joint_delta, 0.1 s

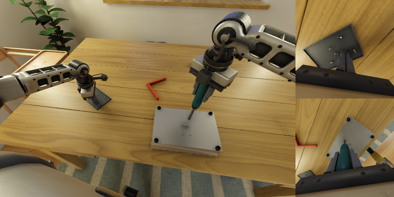R joints 80 23 -77 95 -99 99 104, 445 -60 219, 0 0 -100, -57 -83 0, 31. L joints 42 61 -61 78 -109 72 -46, 435 423 15, 1 0 -100, -87 -48 -1, 2. Torso joints 435. Base. Head 18 50. Camera 113 24 544, 61 20 -77, 31 -95 0

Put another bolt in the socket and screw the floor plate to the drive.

R497501498499498496499490 L501500500500500501500499 B500500500 E500500
